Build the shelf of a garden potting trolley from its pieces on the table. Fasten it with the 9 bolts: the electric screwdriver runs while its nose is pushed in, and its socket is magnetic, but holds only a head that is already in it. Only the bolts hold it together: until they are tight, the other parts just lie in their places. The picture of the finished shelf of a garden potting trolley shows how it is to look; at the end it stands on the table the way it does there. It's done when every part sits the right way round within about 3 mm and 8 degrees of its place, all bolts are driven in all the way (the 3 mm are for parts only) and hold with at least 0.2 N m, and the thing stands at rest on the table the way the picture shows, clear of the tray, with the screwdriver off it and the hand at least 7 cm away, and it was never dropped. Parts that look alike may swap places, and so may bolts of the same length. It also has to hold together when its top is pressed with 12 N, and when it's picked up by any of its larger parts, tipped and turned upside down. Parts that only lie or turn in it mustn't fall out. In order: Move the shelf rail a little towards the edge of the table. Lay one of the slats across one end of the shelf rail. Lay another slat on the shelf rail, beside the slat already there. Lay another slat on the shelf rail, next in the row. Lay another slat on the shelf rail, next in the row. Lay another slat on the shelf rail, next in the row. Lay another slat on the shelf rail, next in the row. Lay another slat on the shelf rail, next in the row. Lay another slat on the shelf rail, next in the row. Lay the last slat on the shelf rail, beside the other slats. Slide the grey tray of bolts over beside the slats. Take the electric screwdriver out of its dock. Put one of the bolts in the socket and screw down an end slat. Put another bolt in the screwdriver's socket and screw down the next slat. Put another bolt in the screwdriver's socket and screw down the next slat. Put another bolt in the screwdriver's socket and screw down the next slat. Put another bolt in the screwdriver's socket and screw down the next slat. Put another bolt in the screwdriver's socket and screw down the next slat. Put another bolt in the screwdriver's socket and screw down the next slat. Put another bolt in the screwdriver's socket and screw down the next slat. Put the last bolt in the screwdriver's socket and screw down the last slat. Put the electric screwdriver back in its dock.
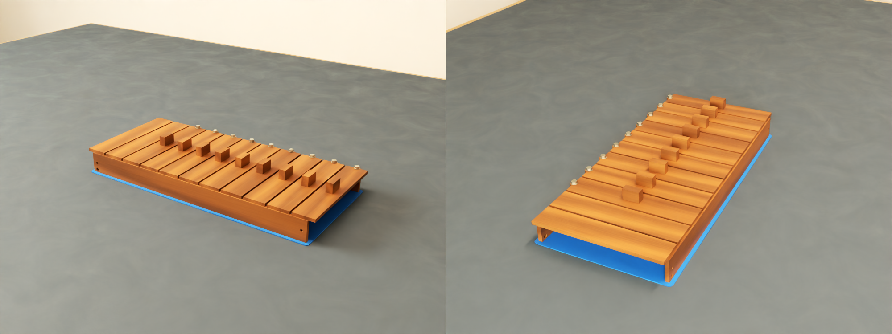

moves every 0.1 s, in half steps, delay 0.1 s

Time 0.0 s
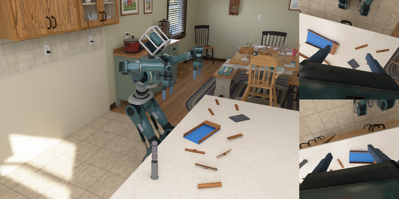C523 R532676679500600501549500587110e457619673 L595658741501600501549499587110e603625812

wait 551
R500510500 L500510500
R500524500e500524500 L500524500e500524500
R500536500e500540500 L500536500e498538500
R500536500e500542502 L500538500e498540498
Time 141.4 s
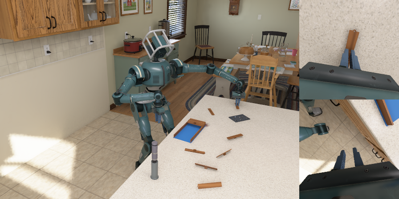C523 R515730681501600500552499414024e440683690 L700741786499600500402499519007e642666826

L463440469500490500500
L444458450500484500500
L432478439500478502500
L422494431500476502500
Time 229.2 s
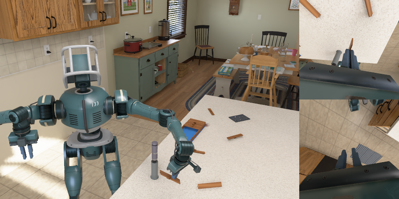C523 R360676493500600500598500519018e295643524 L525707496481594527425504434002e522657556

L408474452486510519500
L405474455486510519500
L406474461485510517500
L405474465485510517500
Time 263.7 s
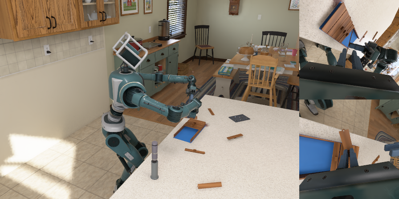C523 R574723690488578561516441579007e536671595 L581705711489568427512428432017e519673782

R506504489479556537500
R504504489479558537500
R506504489481558535500
R508506488483558534500
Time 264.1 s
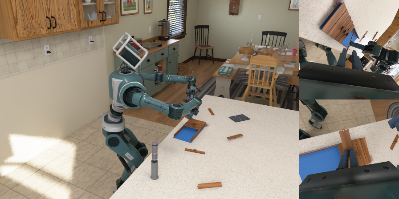C523 R575724688490584554560463570007e538667597 L581705711489568427512428432017e519674782

R508506488482560532500
R508506488480562533500e508478509
R508504488482562530500
R508504488482564528500
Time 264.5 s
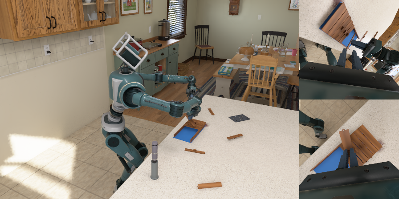C523 R577725685491588546591488540007e539664598 L581705711489568427512428432017e519674782

R506504489481562527500
R506504489483564526500
R506504489483564524500
R506506489482564522500
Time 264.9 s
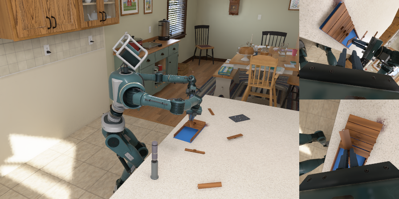C523 R578726682493592538599509495007e541661600 L581705711489568427512428432017e519674782

R508504488484566520500e507480513
R508504488484568520500
R508504488483566518500
R506506489483566518500
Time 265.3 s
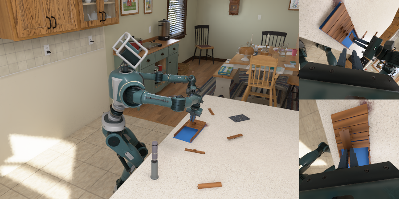C523 R579727680495596529584520449007e542657602 L581704711489568427512428432017e519673782

R508502488485568515500
R505504487484568514500
R505504487484568512500e505482513
R508504488486568509500
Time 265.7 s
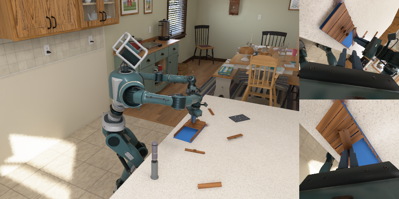C523 R580728677497598520547519414007e543655605 L581705711489568427512428432017e519673782

R508502488486570509500
R505502487485570507500
R506504489485570505500
R508504490487570505500
